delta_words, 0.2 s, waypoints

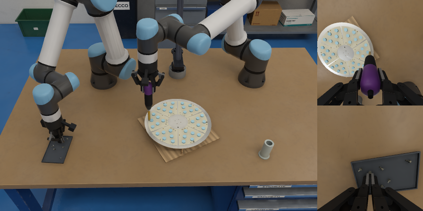R -438 1003 799, -1 100 0, -22 0 -98, 2. L -40 777 890, -1 100 0, -100 -1 9, 35. Camera 1034, 0 70 71, 100 0 0

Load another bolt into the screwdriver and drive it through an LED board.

R right 10 up 16 near 1 ccw 1 tipright 1 close 2 L right 5 up 24 near 8 tipaway 0 close 10
